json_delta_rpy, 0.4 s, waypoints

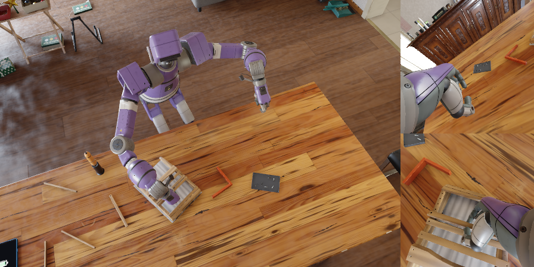R 513 -300 822, -63 24 -74, 77 13 -62, 2, tips 17 34 106, 19 57 107, 6 45 63, -10 43 56. L 482 299 1023, 0 0 -100, -97 26 0, 12, tips 17 -28 106, 18 -67 108, 6 -43 74, -10 -40 66. Base. Camera 1191 -459 2397, -47 26 -84, 57 82 -7

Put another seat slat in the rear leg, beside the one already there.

{"right": {"position": {"x": 0.3, "y": 0.0, "z": -2.7}, "rotation": {"roll": -0.3, "pitch": -0.8, "yaw": 0.5}, "grip": 0.00, "thumb": {"thumb_x": 1.0, "thumb_y": 5.4, "thumb_z": -2.6}, "index": {"index_x": 1.0, "index_y": -6.1, "index_z": -3.1}, "middle": {"middle_x": 0.0, "middle_y": 0.0, "middle_z": -0.1}, "ring": {"ring_x": 0.0, "ring_y": -0.8, "ring_z": 0.9}}, "left": {"position": {"x": 0.1, "y": 0.0, "z": 0.0}, "thumb": {"thumb_x": 0.0, "thumb_y": -0.1, "thumb_z": 0.0}, "index": {"index_x": -0.4, "index_y": -0.5, "index_z": -0.2}, "middle": {"middle_x": -0.1, "middle_y": -0.8, "middle_z": 0.7}, "ring": {"ring_x": 0.0, "ring_y": 0.0, "ring_z": 0.1}}}
